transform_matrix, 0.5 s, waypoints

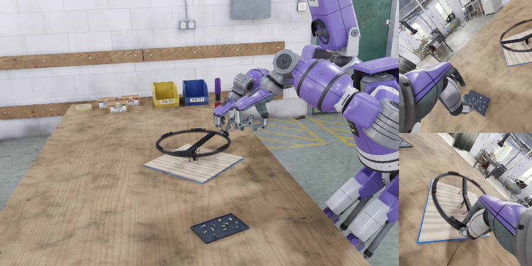R 461 -291 112, 1 -1 -100, 97 25 0, 1, tips 15 34 124, 16 55 126, 6 44 67, -10 41 60. L 493 234 282, 0 0 -100, -96 28 0, 13, tips 17 -27 106, 18 -67 108, 6 -44 74, -10 -40 66. Base. Camera 774 1269 646, -12 -94 -32, -99 14 -4
right matrix: -0.255 0.967 0.007 0.461 0.967 0.255 -0.012 -0.291 -0.014 0.003 -1.000 0.112; gripper: 0.001; thumb: 0.015 0.034 0.124; index: 0.016 0.055 0.126; middle: 0.006 0.044 0.067; ring: -0.010 0.041 0.060
left matrix: -0.279 -0.960 0.002 0.493 -0.960 0.279 0.002 0.234 -0.002 -0.001 -1.000 0.282; gripper: 0.013; thumb: 0.017 -0.027 0.106; index: 0.018 -0.067 0.108; middle: 0.006 -0.044 0.074; ring: -0.010 -0.040 0.066
base: 0.000 0.000 0.000

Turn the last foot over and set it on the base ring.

right matrix: -0.255 0.967 0.012 0.462 0.967 0.255 -0.006 -0.291 -0.009 0.010 -1.000 0.106; gripper: 0.000; thumb: 0.016 0.040 0.123; index: 0.017 0.050 0.124
